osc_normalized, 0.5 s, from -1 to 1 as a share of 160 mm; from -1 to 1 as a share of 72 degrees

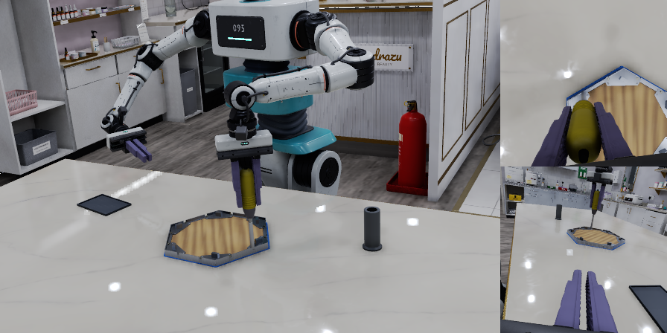R 361 -260 93, 17 96 -23, 98 -17 0, 8. L 508 359 141, 0 1 -100, 80 -60 -1, 34. Base. Camera 1464 1358 721, -66 -68 -34, -70 71 -7

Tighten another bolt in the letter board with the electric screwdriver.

[0.000, 0.000, 0.000, 0.000, 0.000, 0.000, 0.86, -0.004, 0.000, 0.006, 0.003, -0.001, 0.816, 0.63, 0.000, 0.000, 0.000]
